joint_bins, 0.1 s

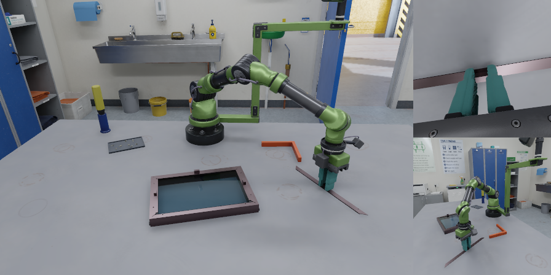R joints -37 60 30 63 -49 75 102, 346 437 18, 0 0 -100, 84 55 0, 17. Camera 1145 189 581, -88 -14 -45, -14 99 -4

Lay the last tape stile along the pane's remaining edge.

129 127 130 128 126 130 128 0
